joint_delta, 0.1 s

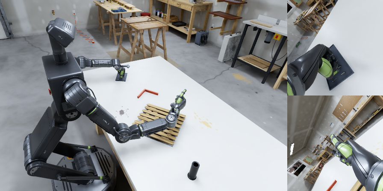R joints 32 20 0 63 113 -47 -3, 652 -223 213, 25 96 9, 96 -26 14, 0, tips 69 93 79, 22 39 71, 6 32 60, -11 30 58, -27 39 71. L joints 38 49 -43 77 24 -70 73, 559 450 5, 3 -3 -100, -66 -75 0, 0, tips 17 -36 106, 18 -58 108, 6 -44 74, -10 -40 66, -21 -40 59. Torso joints 396. Base. Camera -56 -1004 942, 41 70 -59, 88 -48 4

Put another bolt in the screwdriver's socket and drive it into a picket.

R498495505490506495492501t496502500i500501495m500503496r499502496l500500498 L497496499495495505503500t500500500i500500500m500500500r500500500l500500500 B500500500
